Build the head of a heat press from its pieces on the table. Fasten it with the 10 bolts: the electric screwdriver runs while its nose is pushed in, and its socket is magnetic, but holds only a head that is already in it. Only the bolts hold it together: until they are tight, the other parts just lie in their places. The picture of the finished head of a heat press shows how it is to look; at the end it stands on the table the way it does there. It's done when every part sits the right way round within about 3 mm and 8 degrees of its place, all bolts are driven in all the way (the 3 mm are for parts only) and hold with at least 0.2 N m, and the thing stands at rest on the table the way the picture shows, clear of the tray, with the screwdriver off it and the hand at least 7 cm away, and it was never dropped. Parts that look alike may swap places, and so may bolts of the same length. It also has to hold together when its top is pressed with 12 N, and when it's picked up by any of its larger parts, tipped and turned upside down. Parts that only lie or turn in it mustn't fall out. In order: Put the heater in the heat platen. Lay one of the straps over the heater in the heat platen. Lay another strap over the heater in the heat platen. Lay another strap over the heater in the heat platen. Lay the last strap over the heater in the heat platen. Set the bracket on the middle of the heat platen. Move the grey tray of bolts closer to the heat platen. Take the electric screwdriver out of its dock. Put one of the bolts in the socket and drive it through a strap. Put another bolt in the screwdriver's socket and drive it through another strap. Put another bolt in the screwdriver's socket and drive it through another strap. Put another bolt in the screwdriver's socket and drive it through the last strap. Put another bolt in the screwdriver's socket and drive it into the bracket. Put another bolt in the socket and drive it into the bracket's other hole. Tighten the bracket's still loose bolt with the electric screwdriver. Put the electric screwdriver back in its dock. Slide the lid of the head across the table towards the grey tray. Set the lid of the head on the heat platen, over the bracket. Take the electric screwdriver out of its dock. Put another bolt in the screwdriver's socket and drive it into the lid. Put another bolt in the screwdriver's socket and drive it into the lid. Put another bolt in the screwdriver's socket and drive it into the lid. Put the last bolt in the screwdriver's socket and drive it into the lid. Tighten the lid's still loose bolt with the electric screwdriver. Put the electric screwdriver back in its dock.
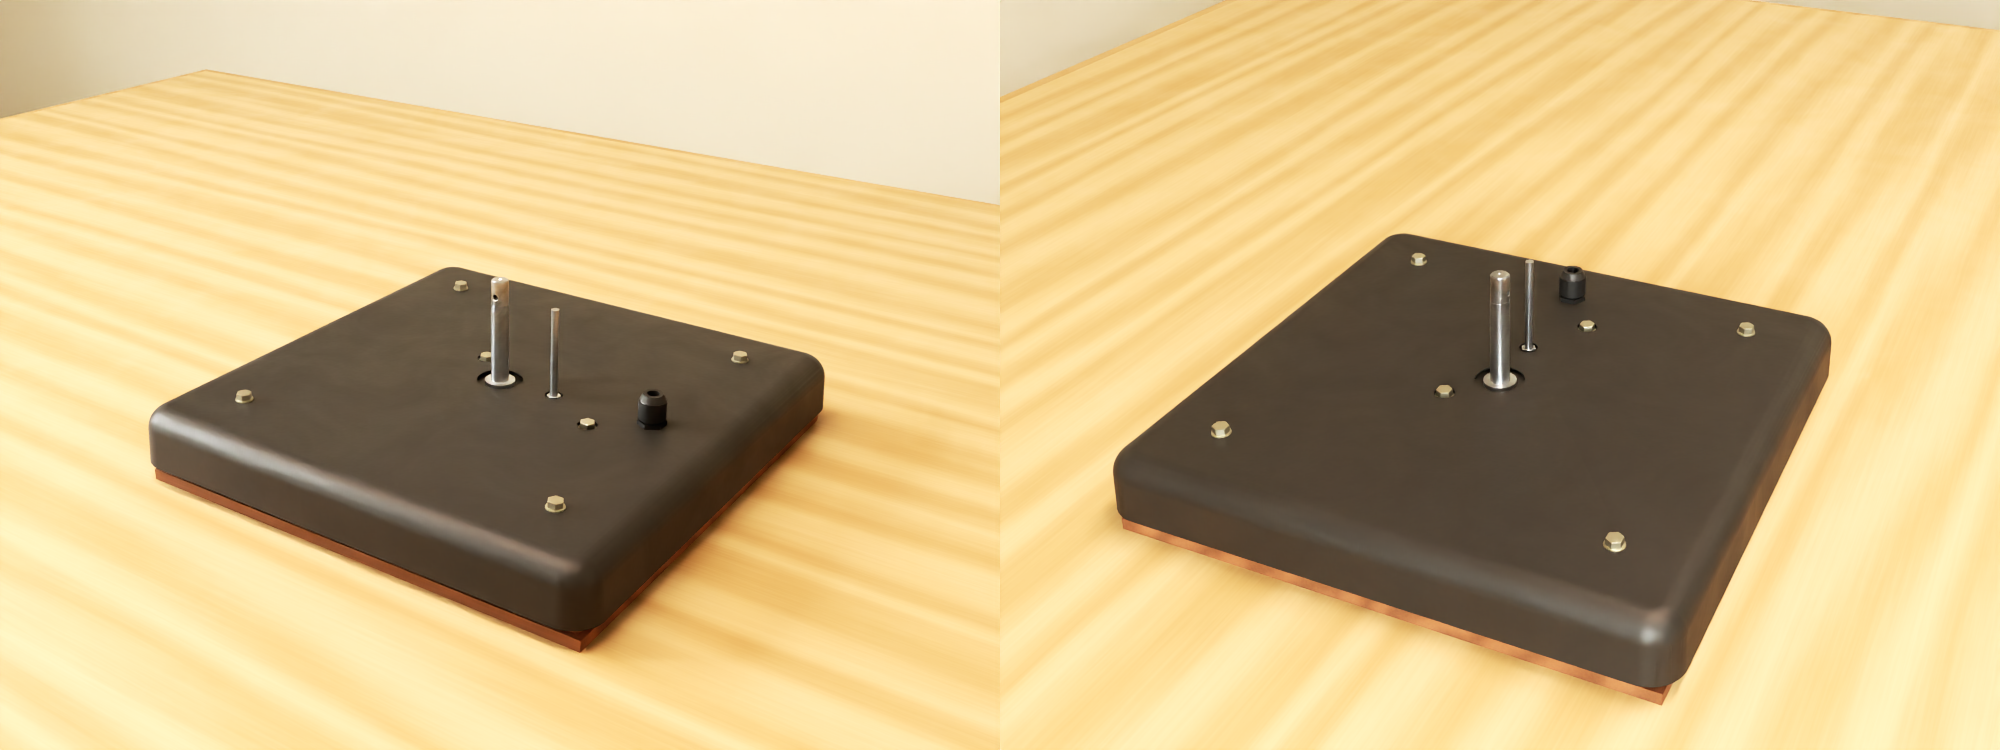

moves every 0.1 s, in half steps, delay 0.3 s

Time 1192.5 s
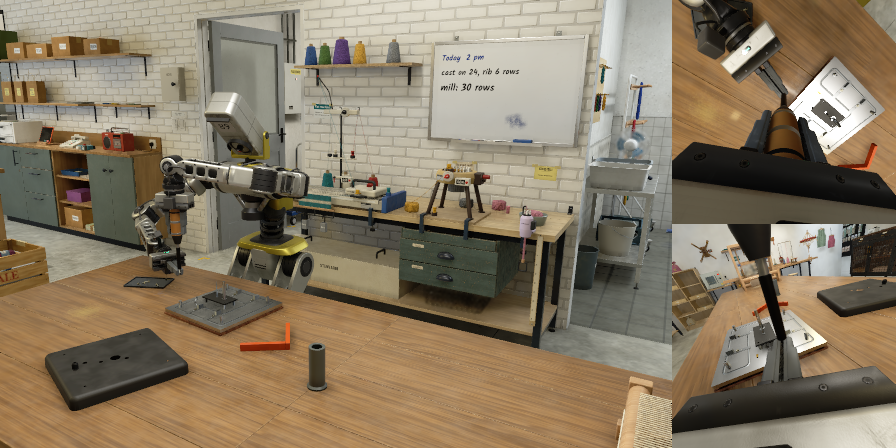C513 R373639667560515421420499440002e310617774 L372607667500600500598500479035e443561660

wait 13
R500498500499500498514 L501502502
R500498500499500498512 L501498502
L500496500
L498492501
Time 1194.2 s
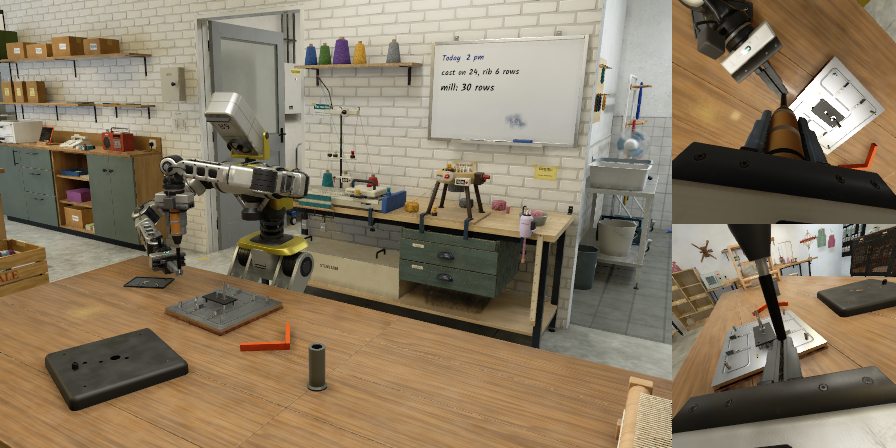C513 R373639667560515421420499439002e310617774 L372607668500600500598500479035e443561660

L498492501
hold
L500490500
L499474498
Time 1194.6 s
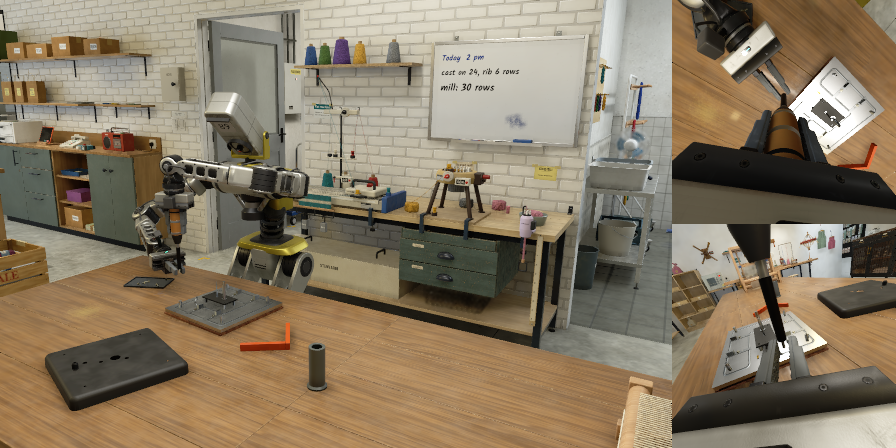C513 R373639666560514421420499439014e310618774 L372606668501600500598499479035e443561660

R498500505 L508466492
R488498516 L535480476
R477496528503502501500 L560502458
R472498534510510498500 L573520448
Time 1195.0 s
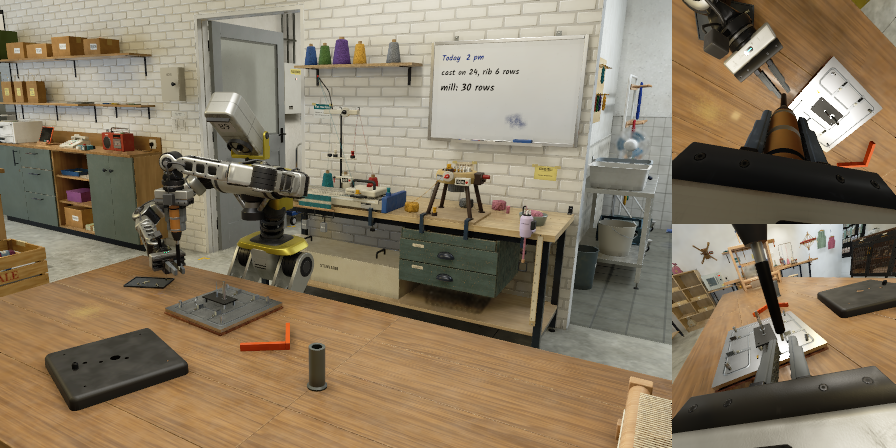C513 R372639667560514421420499439014e310618774 L372603667501600500598500479035e442560660

R470500535518516496500 L576526444e579516487
R475502528522518495500 L579528445
R483504521524522494500 L579526445
R486508517526524495500 L578526444
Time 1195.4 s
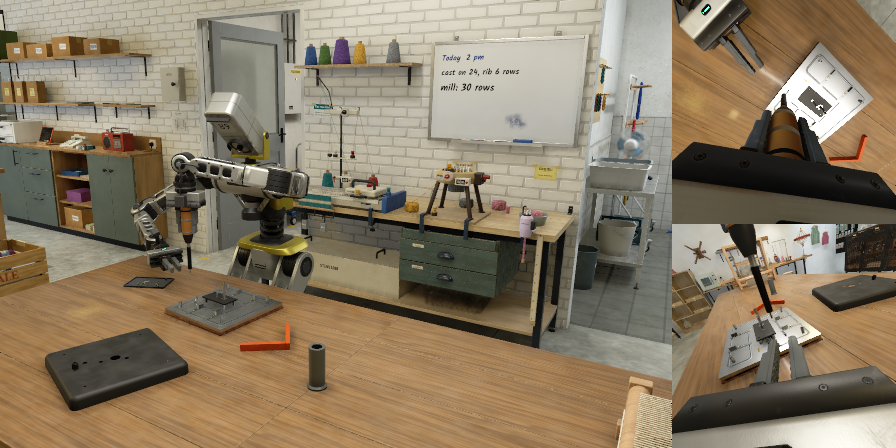C513 R367639673556518419417504444014e307614780 L385604658500600500598500479035e454562657

R485508515526522495500 L576526444
R484508518526522495500 L573526448
R485510520526522495500 L564526456e554512509
R485510520526522495500 L539530474
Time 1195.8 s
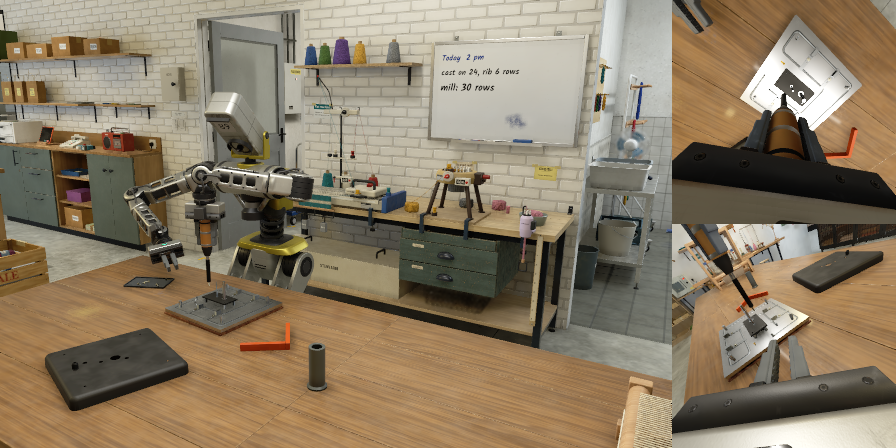C513 R363639678543531415410516460014e300600780 L403611645500600500598500479035e471566656

R487508519526522495500 L514530492
R486510522526524495500 L502518499
R486508522526524495504
R487508521526522495500
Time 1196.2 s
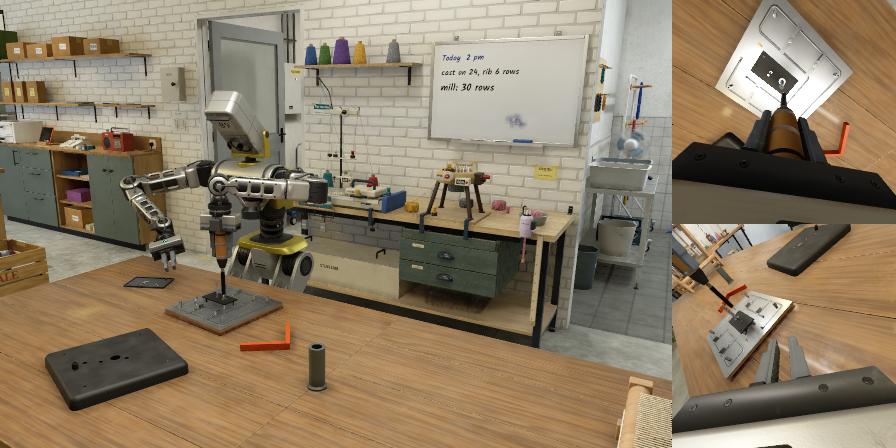C513 R360641682530546417405526480014e298589777 L414618637500600500598500479035e482570658

R487510521526522495497
R486510522526522495500
R486508522526522495500
R488506523526522495500
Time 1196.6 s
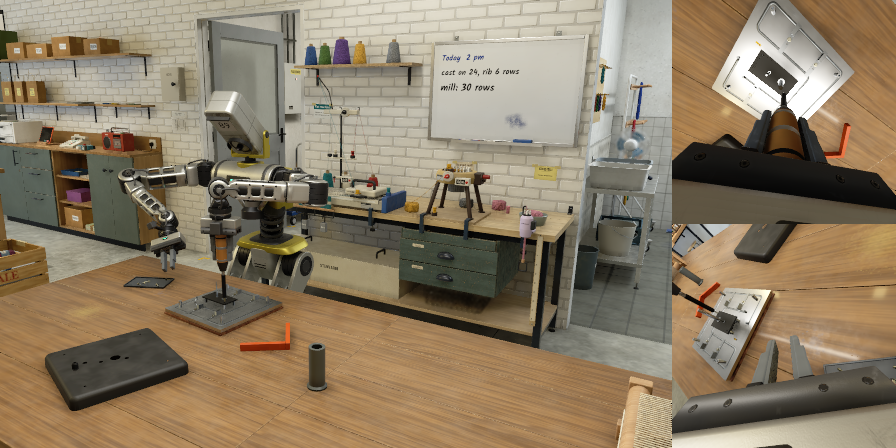C513 R357644687518562423405532503018e298581774 L414619637501600500598499479035e483571658

R488506523524524496500
R488506523526524495500
R489506525526522495500
R489506525526522495500
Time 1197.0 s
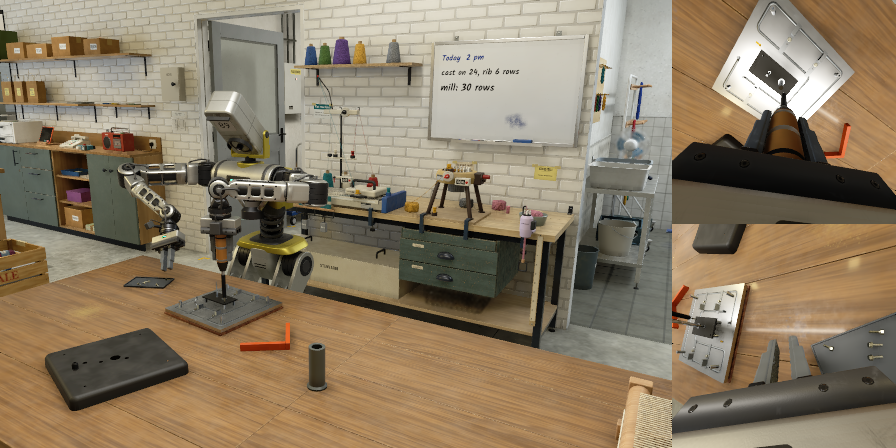C513 R354645692508575435409533526015e298575771 L414619637500600500598500479035e483571658

R489506525526522495500
R488506523526524495500
R488506523525524493500
R489506525525522493500
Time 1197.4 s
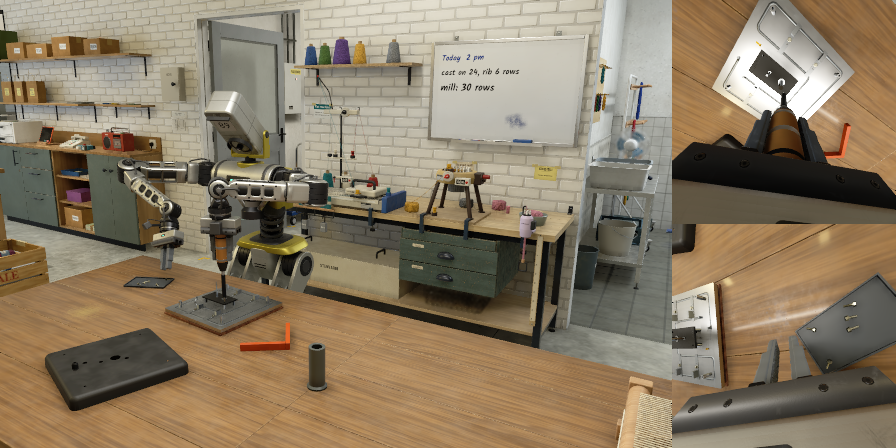C513 R351647697501587450417529548015e299571768 L414619637500600500598500479035e483571658

R487504525526522495500
R489504525524522496500
R489504525524522496500
R489504525526522495500
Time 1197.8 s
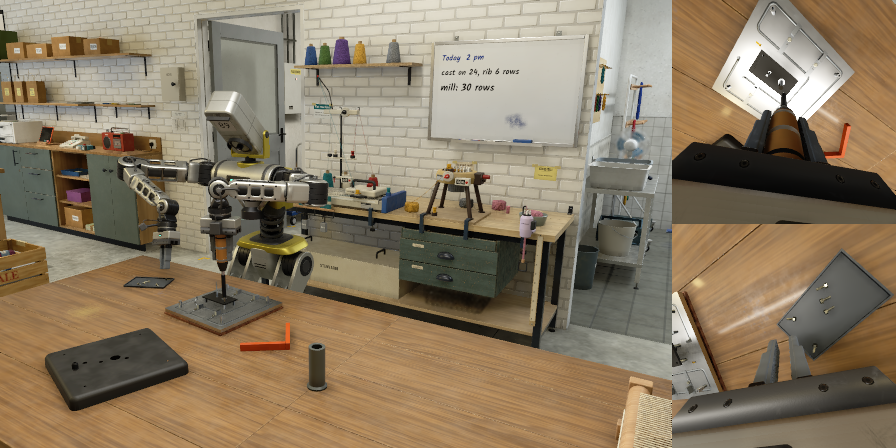C513 R348648702498595468429521567015e300568765 L414619637500600500598500479035e483571658

R491508524526522495500
R493516523524522496500
R496526519520518496500
R498534510e504512489
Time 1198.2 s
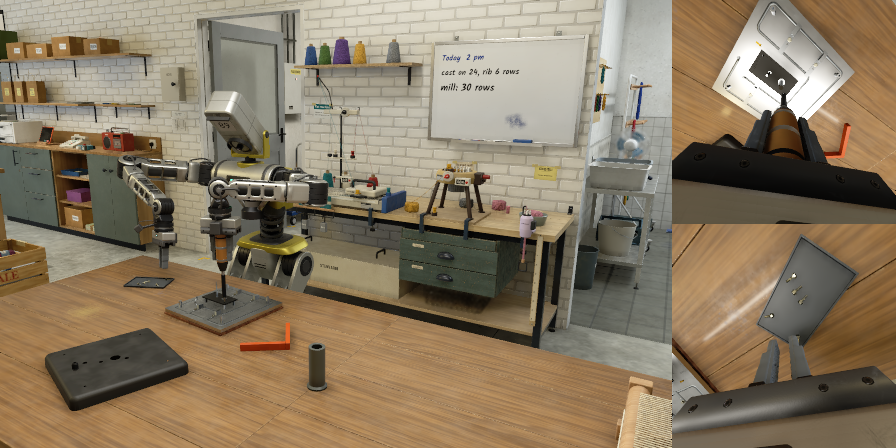C513 R346649708498599488442509581015e301567764 L414619637500600500598500479035e483571658

R499534503 Le501498502
R500518500500500500500
hold
hold
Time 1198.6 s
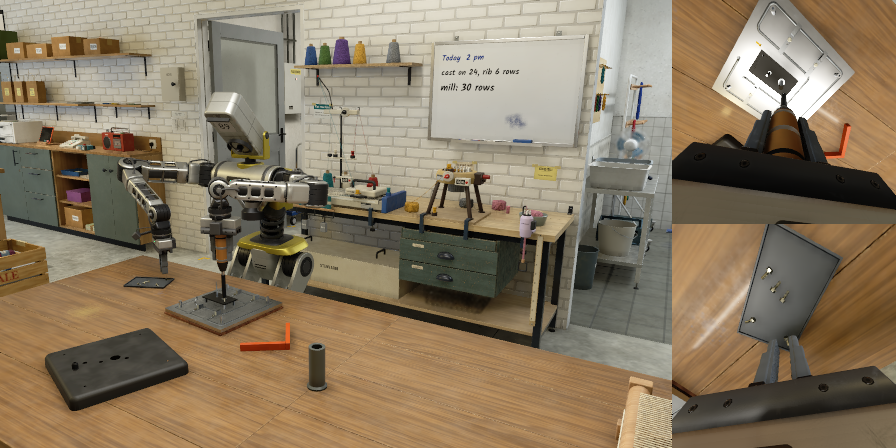C513 R345656711500600499451501587015e302569761 L414619637500600500598500479035e483571658

hold
hold
hold
hold
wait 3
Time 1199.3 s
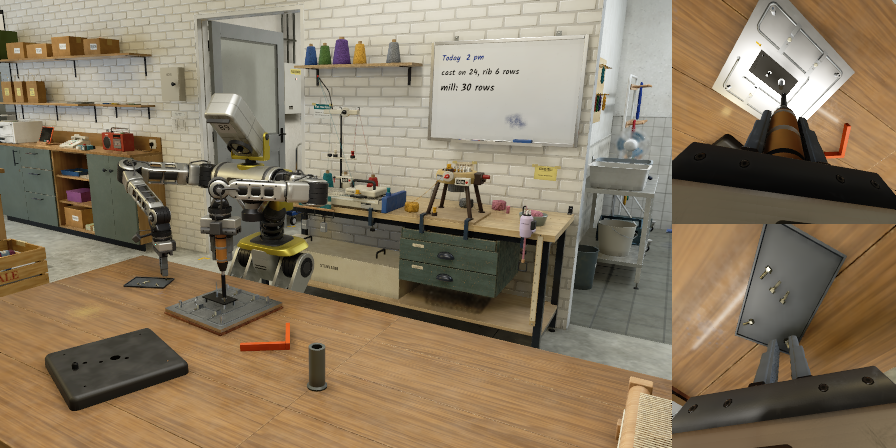C513 R345657711500600499451501587015e302570761 L414619637500600500598500479035e483571658

hold
hold
hold
hold
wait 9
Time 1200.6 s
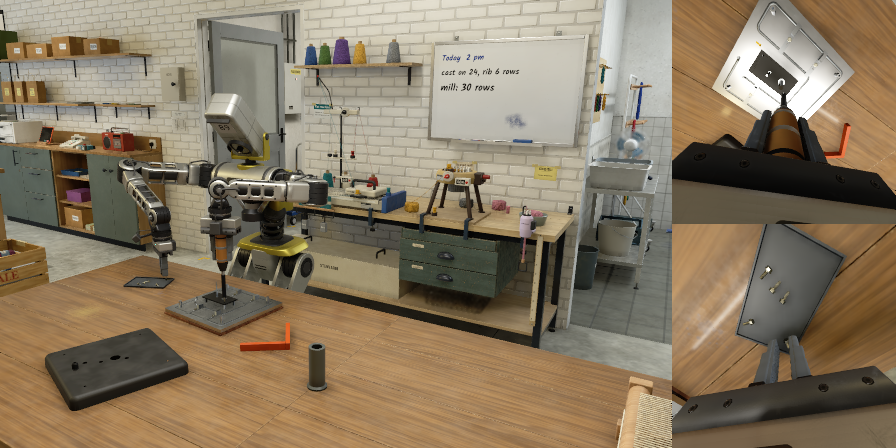C513 R345657711500600499451501587015e302570761 L414619637500600500598500479035e483571658

hold
hold
hold
hold
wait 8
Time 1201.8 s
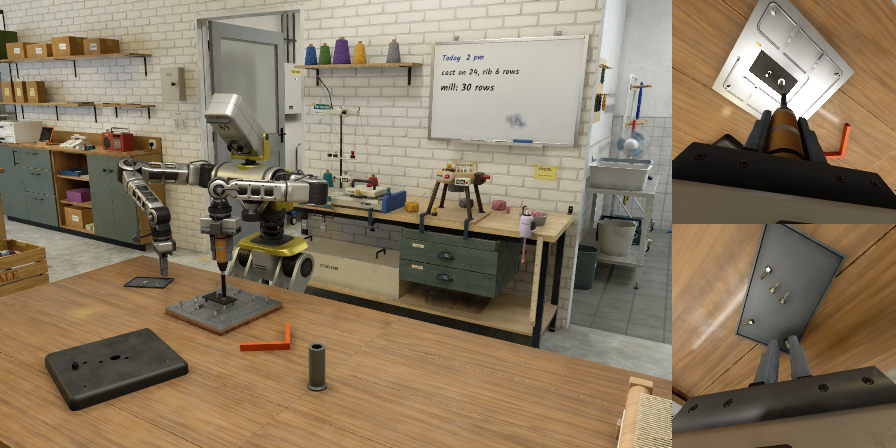C513 R345657711500600499451501587015e302570761 L414619637500600500598500479035e483571658

hold
hold
hold
hold
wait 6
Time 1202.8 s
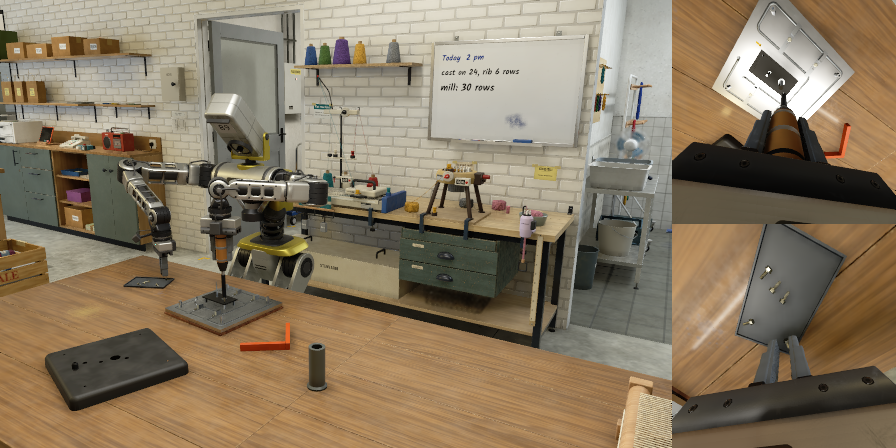C513 R345657711500600499451501587015e302570761 L414619637500600500598500479035e483571658

hold
hold
hold
hold
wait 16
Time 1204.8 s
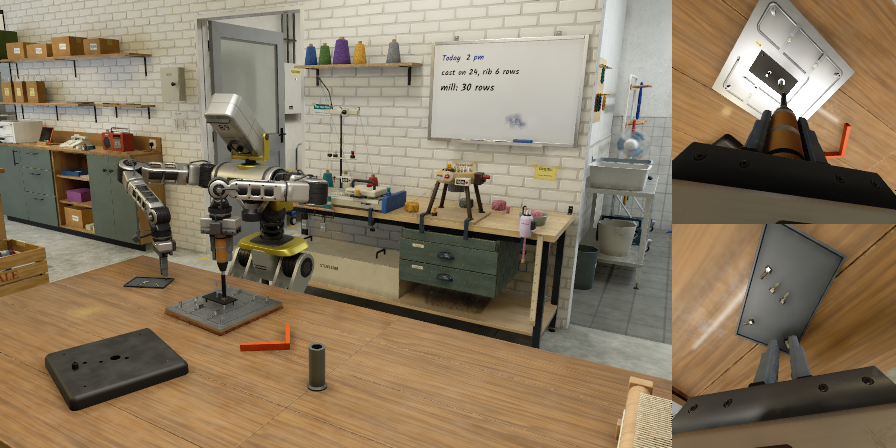C513 R345657711500600499451501587015e302570761 L414619637500600500598500479035e483571658

hold
hold
hold
hold
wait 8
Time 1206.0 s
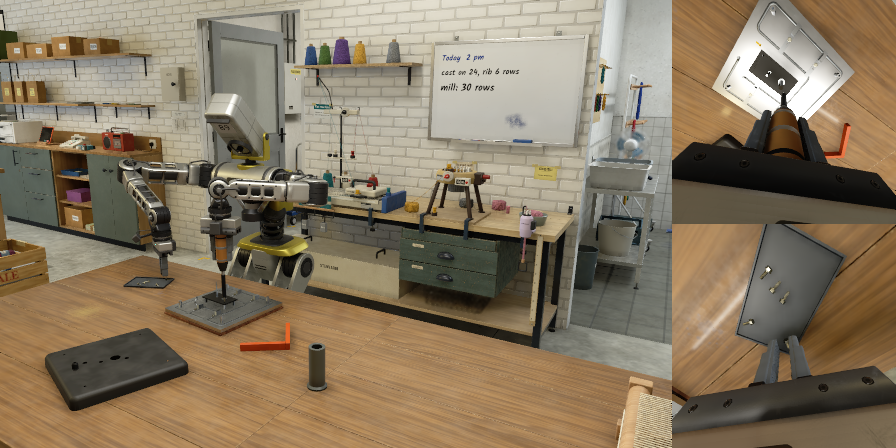C513 R345657711500600499451501587015e302570761 L414619637500600500598500479035e483571658

hold
hold
hold
hold
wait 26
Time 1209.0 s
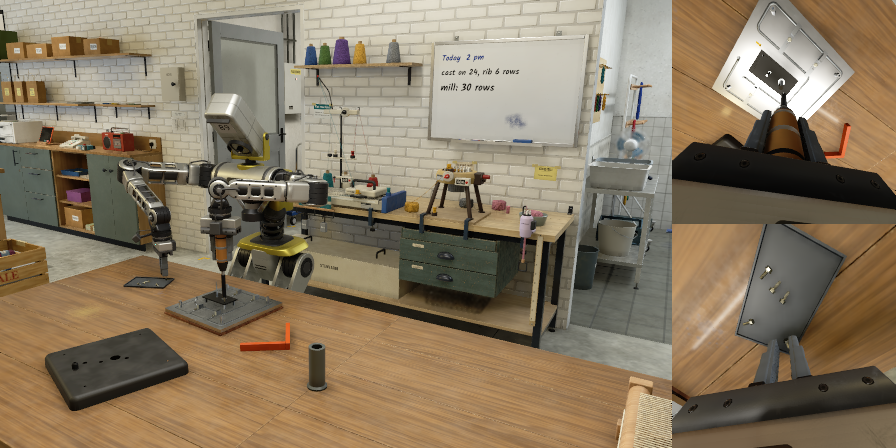C513 R345657711500600499451501587015e302570761 L414619637500600500598500479035e483571658

hold
hold
hold
hold
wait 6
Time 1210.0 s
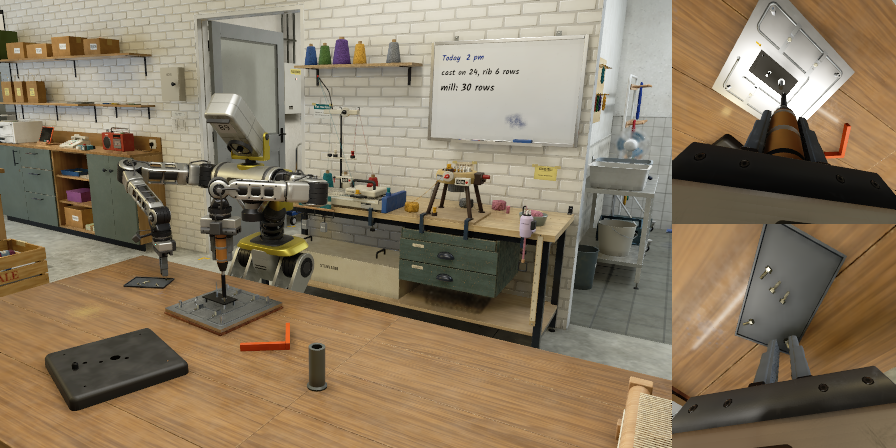C513 R345657711500600499451501587015e302570761 L414619637500600500598500479035e483571658

hold
hold
hold
hold
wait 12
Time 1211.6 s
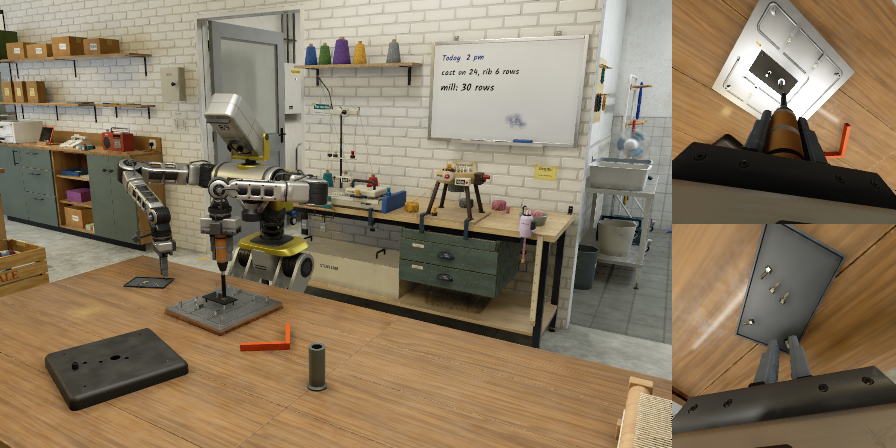C513 R345657711500600499451501587015e302570761 L414619637500600500598500479035e483571658

hold
hold
hold
hold
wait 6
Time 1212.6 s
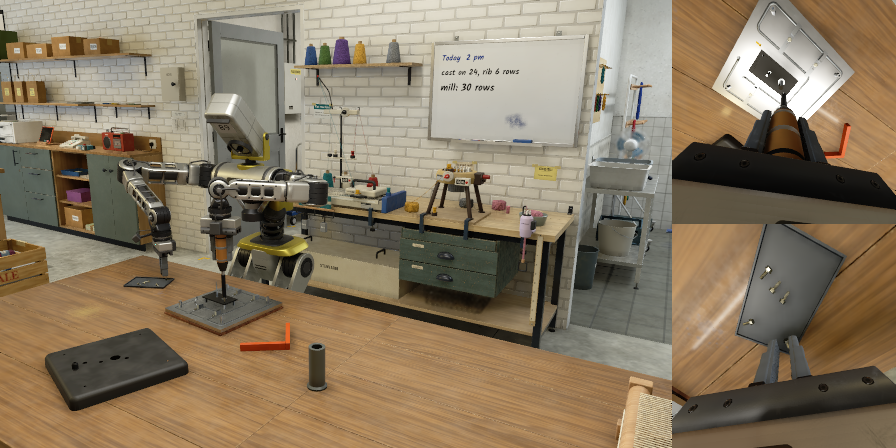C513 R345657711500600499451501587015e302570761 L414619637500600500598500479035e483571658

hold
hold
hold
hold
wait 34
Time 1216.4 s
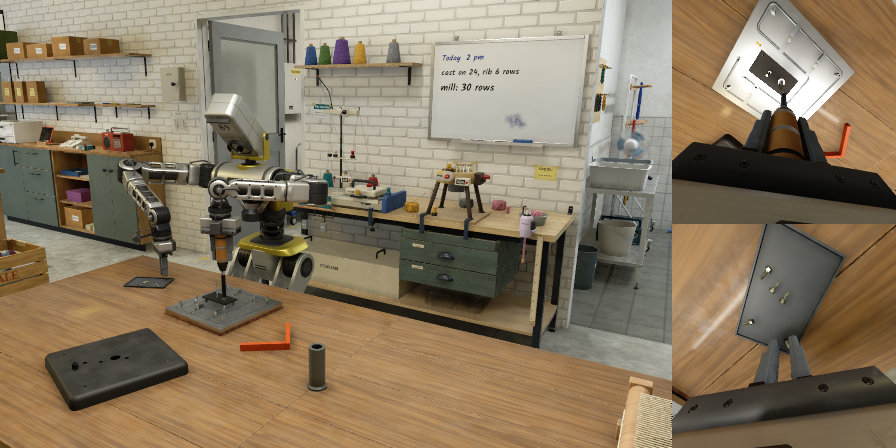C513 R345657711500600499451501587015e302570761 L414619637500600500598500479035e483571658

R498506501500500500503
R498518501500496500500
R500526500 L499500498
R500524500500498500500 L499502498
R500516500500498500503 L498504501
R500508500500498500503 L498504501
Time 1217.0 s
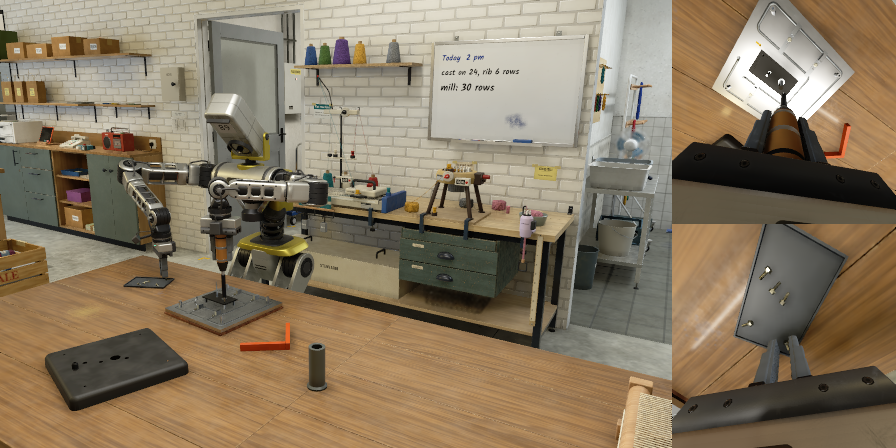C513 R345659711500600499450501587015e302571760 L414619637500600500598500479035e483571658

R500502500500500500482 L500502500
hold
hold
L502498499
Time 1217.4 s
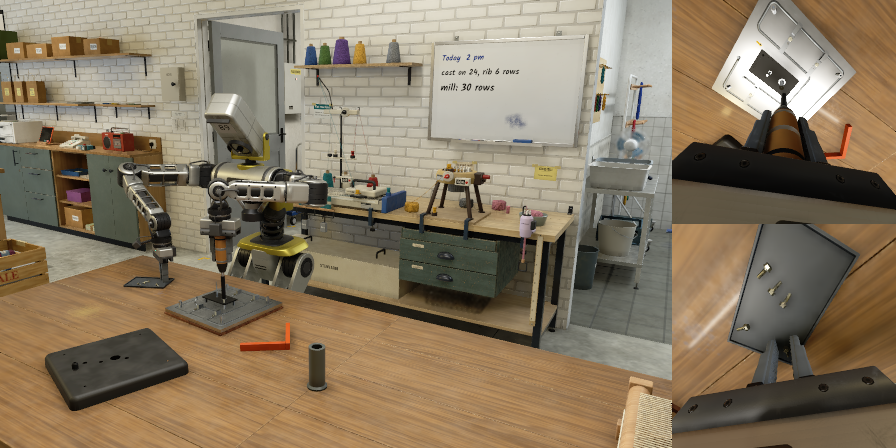C513 R345663711500600499449501586018e303574759 L414620637500600500598500479035e482571658

hold
L503498501
hold
L501498502
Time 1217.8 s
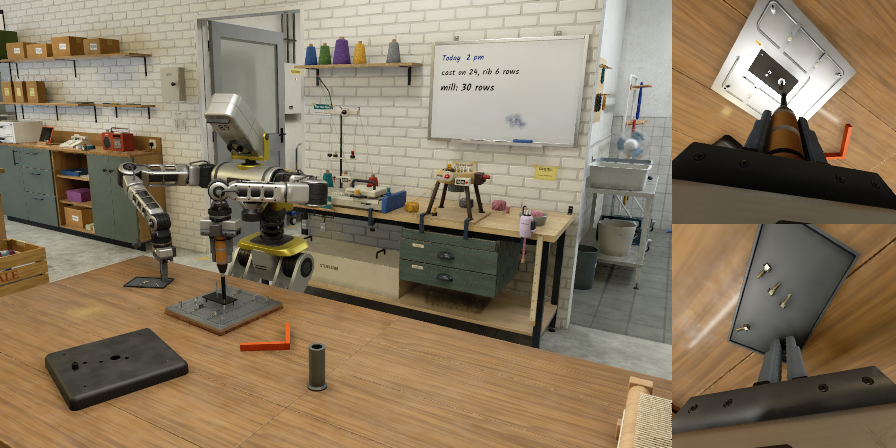C513 R345663711500600499449501586008e303574759 L414621637500600500598500479035e482571658

L499498503
hold
L498498501
L497498499
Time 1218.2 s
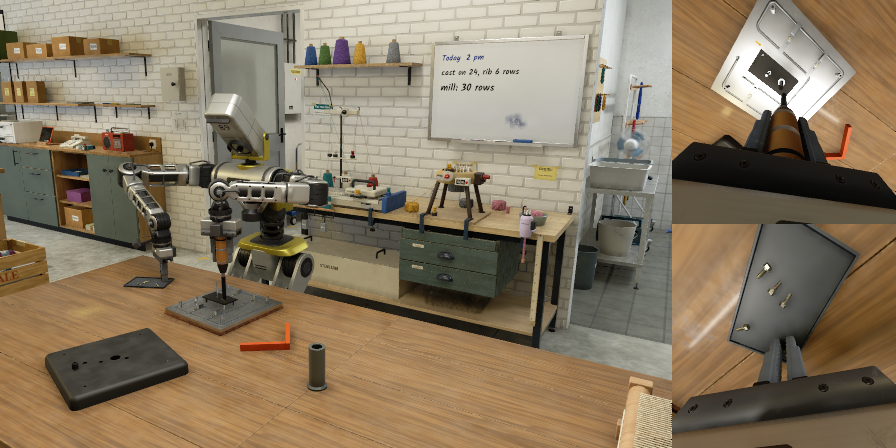C513 R345663711500600499449501586008e303574759 L414621637500600500598500479035e483571658

hold
L499498498
hold
L500500500
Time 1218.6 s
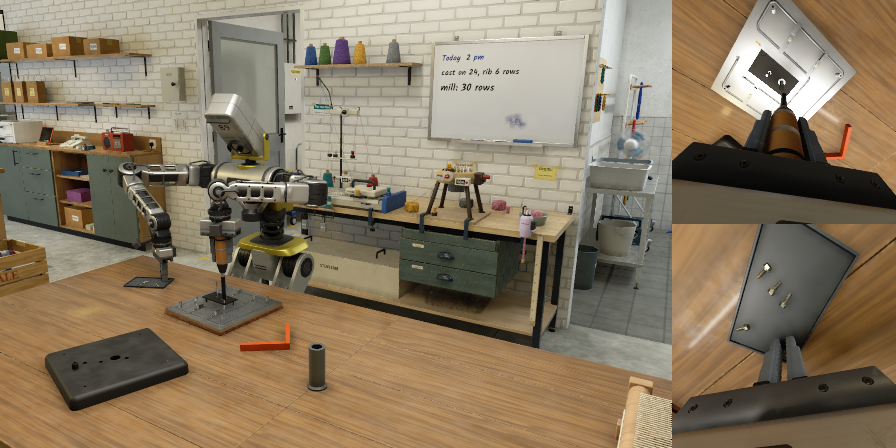C513 R345663711500600499449501586008e303574759 L414621637501600500598499479035e482571658

hold
hold
L502498499
hold
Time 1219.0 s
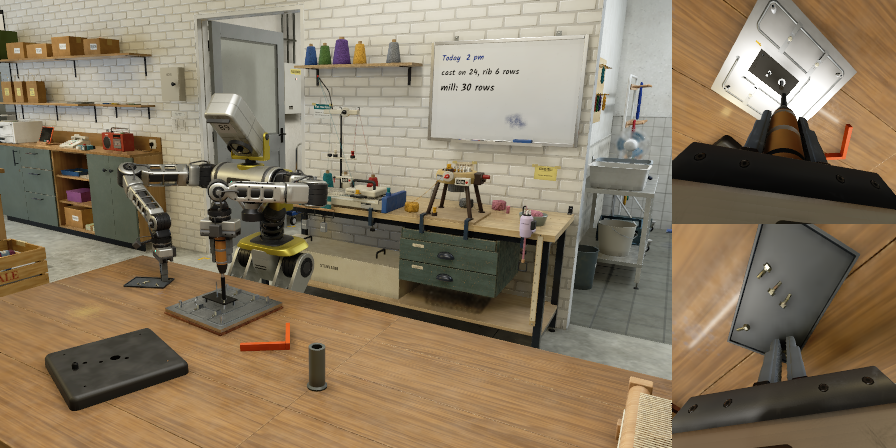C513 R345663711500600499449501586008e303574759 L414621637501600500598499479035e482571658

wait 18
R499498498
R493492494 L498502501
R487488490 L498504501
R477492484 L500504500
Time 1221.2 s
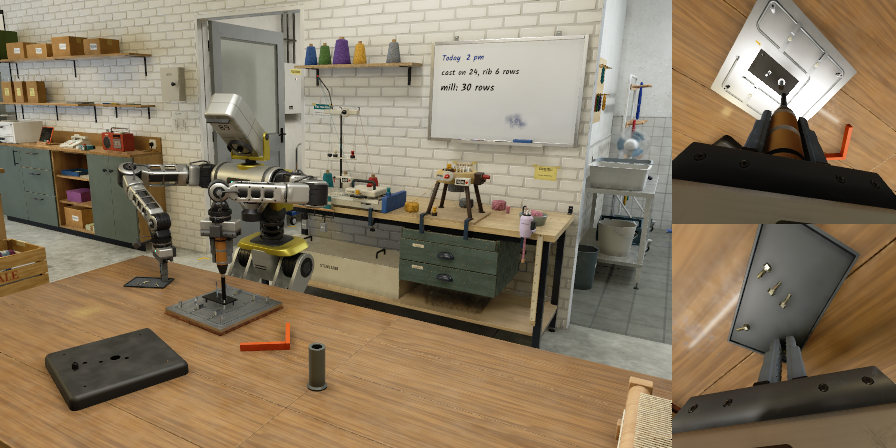C513 R345663711500600499449501586008e303574759 L414621637500600500598500479035e483572658

R475500483 L500502500
R483508490 L497500499
R492510497498500501514
R497506499498500501507 L501500497
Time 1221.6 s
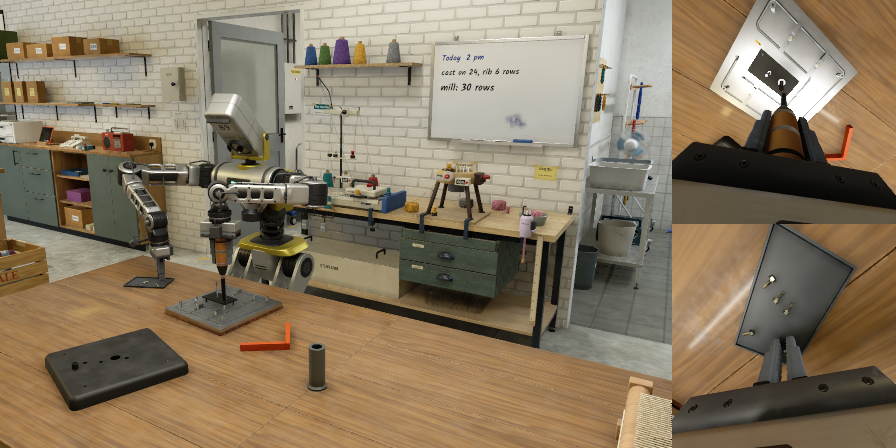C513 R343661709500600499449501586008e302573760 L414622637501600500598499479035e482572658

L504500498
L503500501
R500494500 L502500504
R500476500e500480500 L500500504
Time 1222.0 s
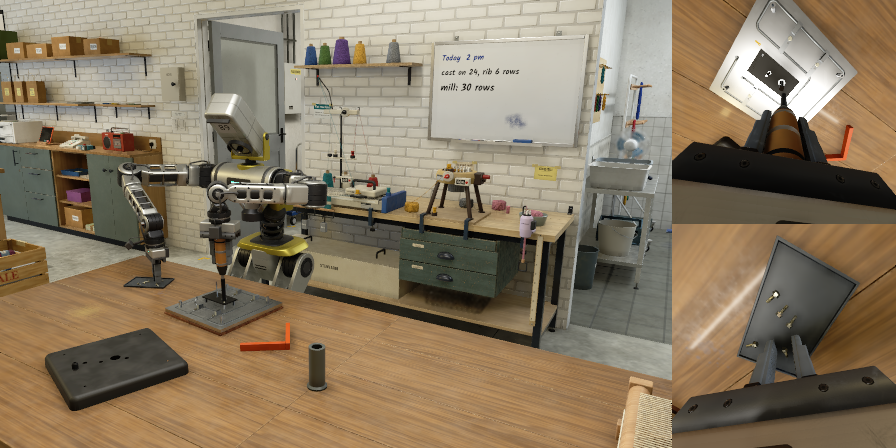C513 R339662707500600499449501586015e302574760 L414622637501600501598499479035e482572658

R508466503 L497500503e497498499
R523478512500500500503 L496500500
R527492516 L497500497
R517496508500500500496 L498500496
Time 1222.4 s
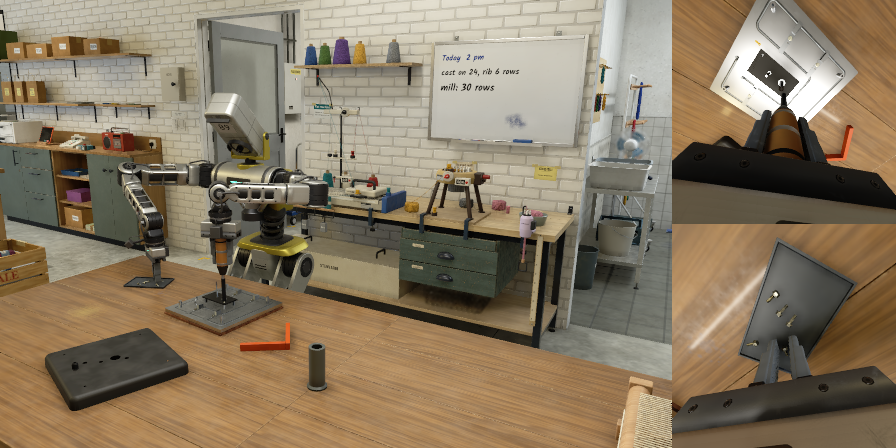C513 R339660707500600499449501586015e302572760 L414622637500600500598500479035e483571658

L500500496
L503500497
L504500498
L503500503
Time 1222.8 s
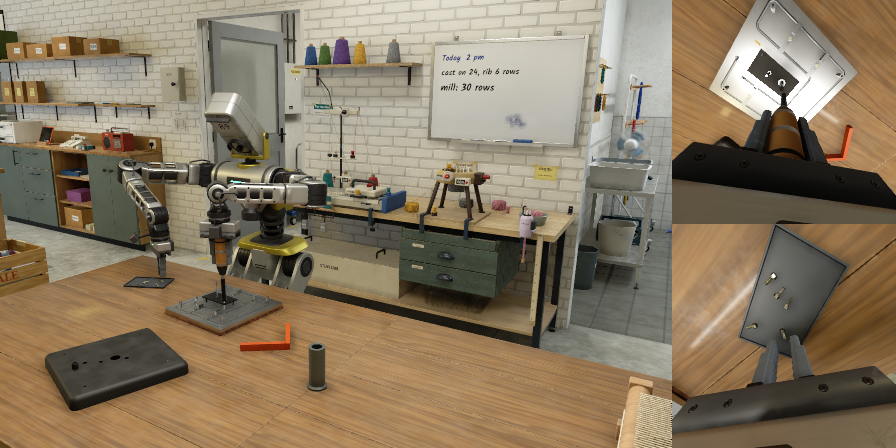C513 R344657710500600499449501586018e302571761 L414622637501600500598499479035e482572658

L502500505
L498500505
L495500504
L494500501
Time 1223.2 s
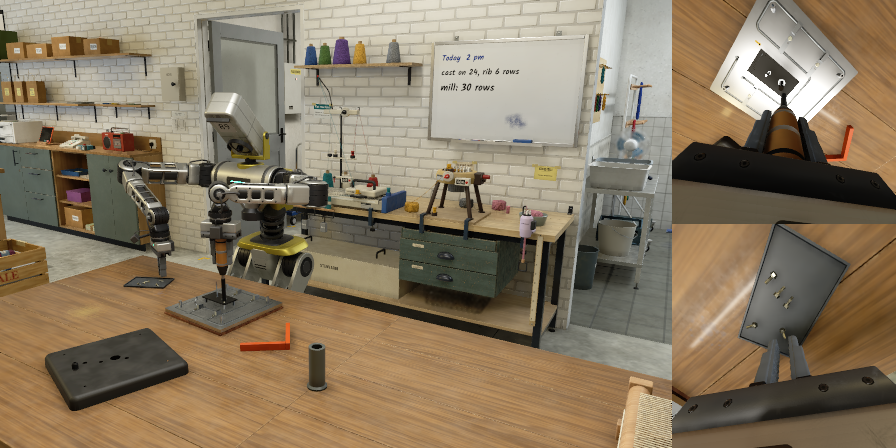C513 R344657710500600499449501586014e302571760 L414622637500600500598500479035e483572658

hold
L499502498
L502502499
hold
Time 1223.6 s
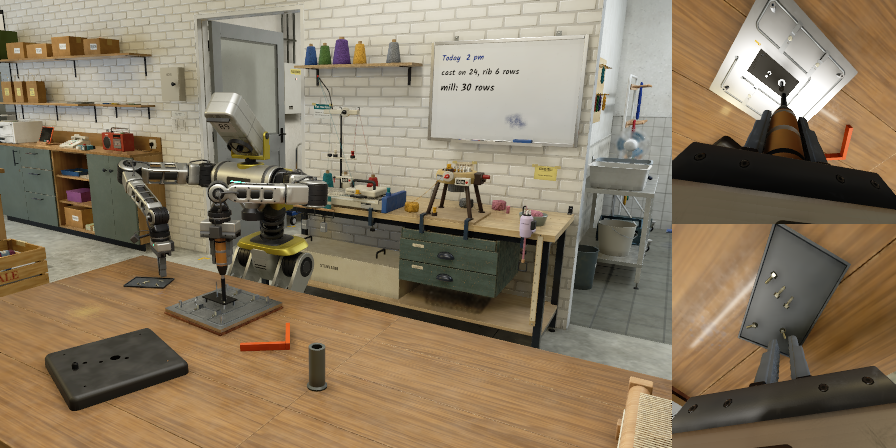C513 R344657710500600499449501586014e302571760 L414622637501600499598499479035e482572658

L501504502
L500506500
L500508500
L500508500
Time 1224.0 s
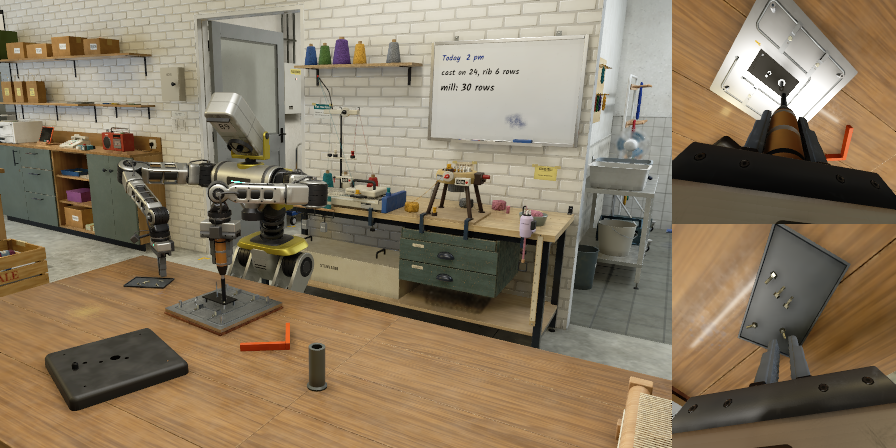C513 R344657710500600499449501586014e302571760 L414622637501600500598499479035e482572658

L500508500
hold
hold
hold
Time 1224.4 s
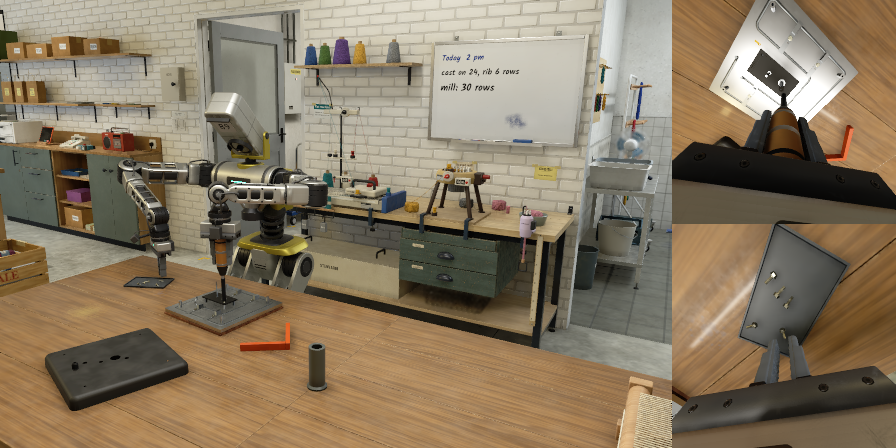C513 R344657710500600499449501586014e302571760 L414623637501600500598499479035e482572658

L500508500
hold
hold
L500508500
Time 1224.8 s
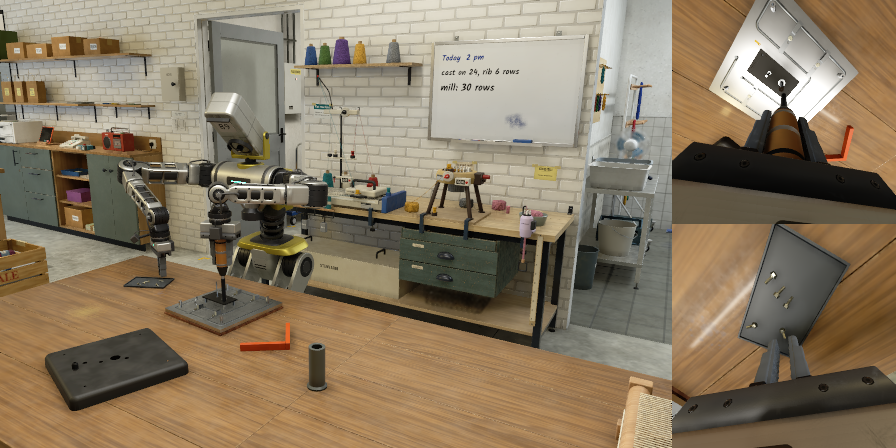C513 R344657710500600499449501586014e302571760 L414623637501600500598499479035e482572658

hold
hold
hold
hold
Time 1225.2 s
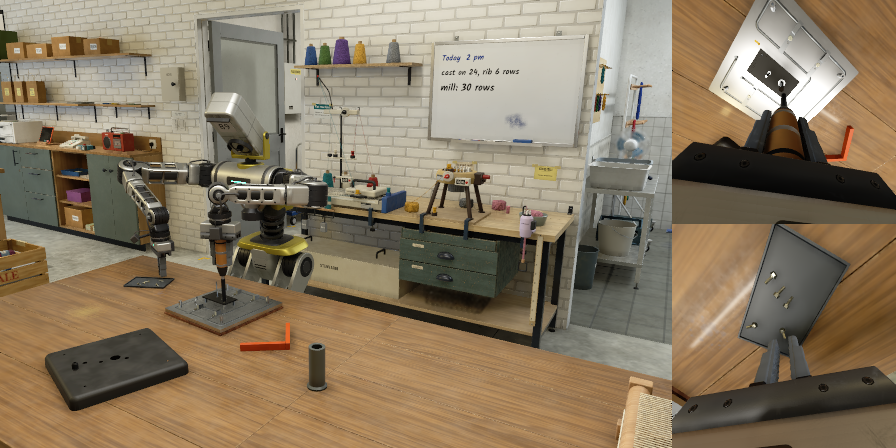C513 R344657710500600499449501586014e302571760 L414623637501600500598499479035e482572658

hold
hold
hold
hold
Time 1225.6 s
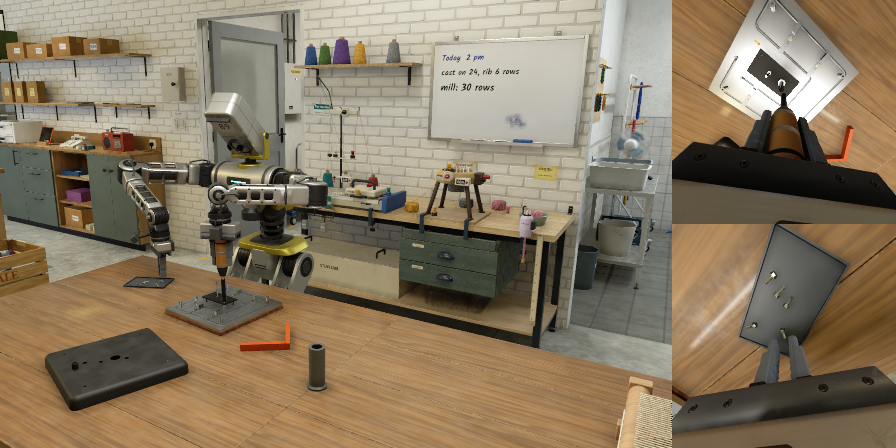C513 R344657710500600499449501586014e302571760 L414623637501600500598499479035e482572658

hold
hold
hold
hold
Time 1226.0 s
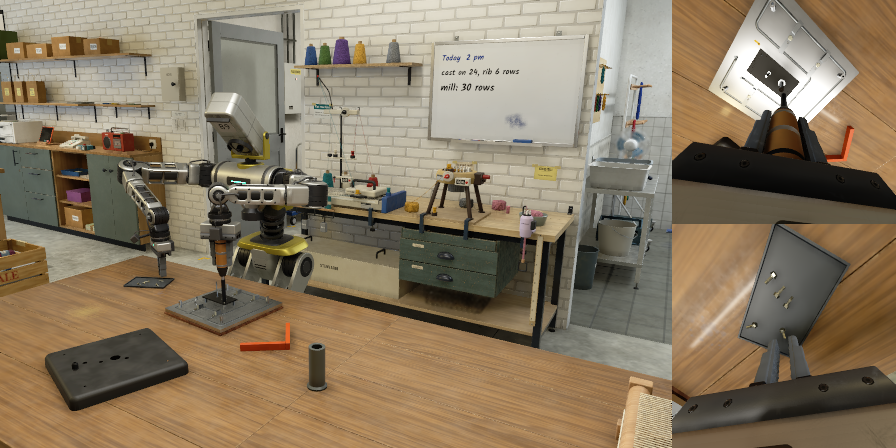C513 R344657710500600499449501586014e302571760 L414623637501600500598499479035e482572658

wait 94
R499500498500500500495
R500508500e504498494 L500496500
R500522500 L500484500
R500526500 L496468502
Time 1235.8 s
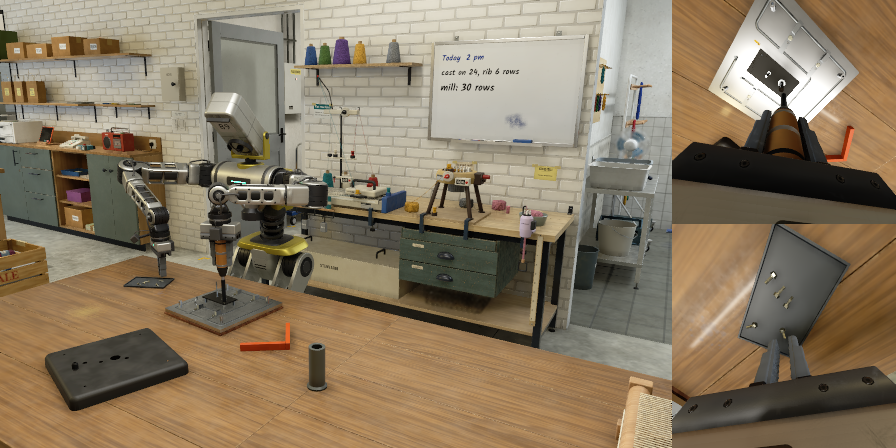C513 R344657710500600499449501586014e302571760 L414623637501600500598499479035e482572658

R502524504 L490448507
R502516504 L474446520e477472497
R500506500500500500491 L453448536
L437450545
